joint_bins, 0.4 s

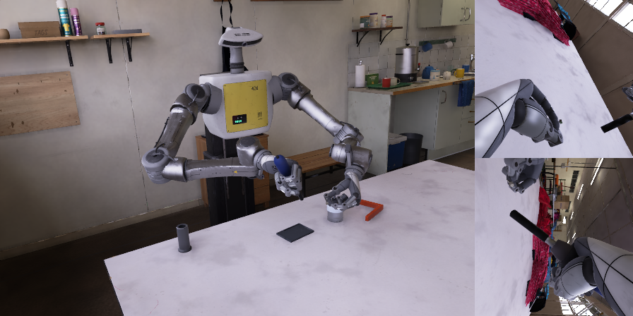R joints 42 48 -50 104 -5 -48 14, 776 -226 1012, 77 -39 -51, 57 78 26, 0, tips 23 64 115, 22 42 72, 6 41 72, -10 35 69. L joints 46 29 -46 89 65 -41 78, 717 -43 916, -19 -90 -38, -94 6 34, 0, tips 19 -45 122, 20 -57 123, 7 -48 68, -11 -46 60. Torso joints 729. Base. Camera 1560 -777 1427, -86 42 -29, 46 88 -7

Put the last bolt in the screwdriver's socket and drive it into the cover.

132 111 133 111 130 135 143 0 128 128 128 128 128 128 128 128 128 128 128 128 128 128 128 128 128 128 127 0 128 128 128 128 128 128 128 128 128 128 128 128 129 128 128 128
